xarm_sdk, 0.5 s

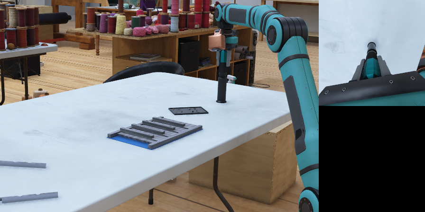R 731 -573 178, -1 1 -100, -99 -11 1, 34. Base. Camera -322 1526 572, 54 -81 -25, -83 -56 2
arm.set_servo_cartesian([731.0, -573.0, 178.3, 179.5, 0.7, -83.4])
arm.set_gripper_position(259)
base.move(0.0, 0.0, 0.0)

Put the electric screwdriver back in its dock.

arm.set_servo_cartesian([731.9, -573.6, 174.7, 179.6, 0.6, -83.4])
arm.set_gripper_position(429)
